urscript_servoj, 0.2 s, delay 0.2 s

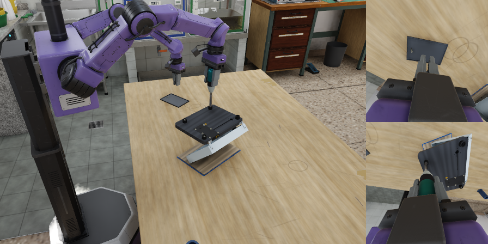R joints 138 12 15 71 6 -89 27, 584 -253 305, -9 -1 -100, 18 -98 -1, 35. L joints 113 3 17 65 -5 -60 57, 617 181 107, 0 -1 -100, 40 -92 1, 10. Torso joints 758. Base. Camera 7 -1210 827, 35 76 -55, 90 -43 -1
servoj([2.4011, 0.2147, 0.2637, 1.2469, 0.1043, -1.5580, 0.4653]) # right
rq_move(159) # right
servoj([1.9794, 0.0574, 0.2886, 1.1313, -0.0819, -1.0473, 0.9934]) # left
rq_move(229) # left
set_torso([0.758])
set_base([0.000, 0.000, 0.0000])

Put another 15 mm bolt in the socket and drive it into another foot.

servoj([2.3964, 0.2140, 0.2607, 1.2542, 0.0936, -1.5408, 0.4599]) # right
rq_move(253) # right
servoj([1.9766, 0.0560, 0.2891, 1.1262, -0.0806, -1.0509, 0.9945]) # left
rq_move(228) # left
set_base([0.000, 0.000, 0.0001])
